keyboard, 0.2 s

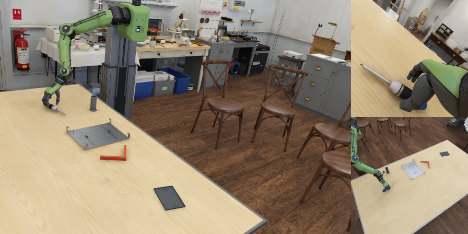R -682 856 1881, -3 100 -4, -59 -5 -81, 58, tips 15 10 125, 23 83 126, 6 83 125, -10 40 66. Base. Camera 1657, 6 40 91, 99 -15 0

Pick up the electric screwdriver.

> d1 f12 s1
